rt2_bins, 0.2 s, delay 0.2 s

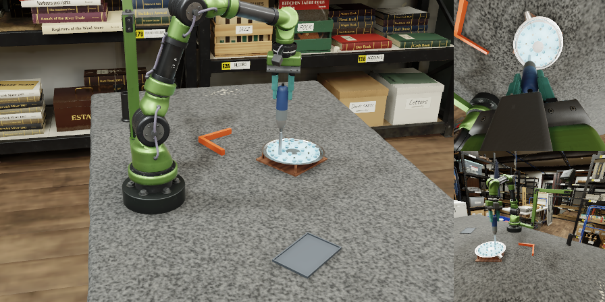R 396 134 991, 3 4 -100, 94 -34 1, 34. Camera -90 -1337 1534, 19 88 -43, 98 -21 1

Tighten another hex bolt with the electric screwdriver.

0 130 120 129 137 131 130 255
